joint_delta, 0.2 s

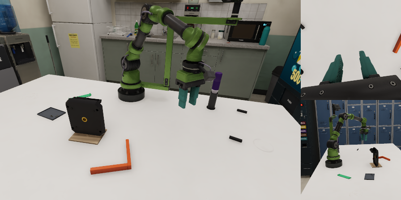R joints -55 31 -13 78 -19 86 151, 331 352 184, 1 0 -100, 72 -69 0, 40. Camera 877 353 468, -86 -22 -47, -26 96 3

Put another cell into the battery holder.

R503550555437472512506500
